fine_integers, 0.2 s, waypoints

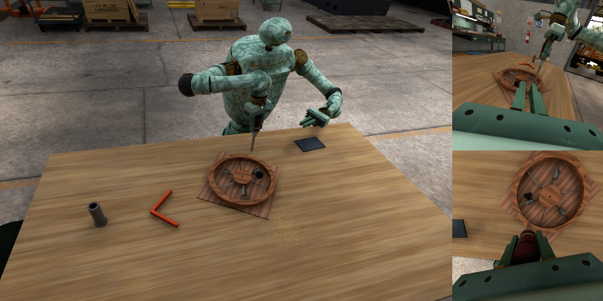R 452 -279 992, 11 1 -99, 4 -100 0, 35. L 497 -22 959, 7 -99 -9, -100 -7 0, 10. Base. Camera 1128 -873 1631, -62 41 -66, 50 86 6
45165,-27907,99185,-31327,-676,-1751,3461,49723,-2188,95918,13289,-12365,12124,1011,0,0,0

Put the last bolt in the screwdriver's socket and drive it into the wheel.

43390,-32147,99030,-31128,5077,-1732,2467,49730,-2025,96155,13232,-12364,12144,1011,-1,1,0
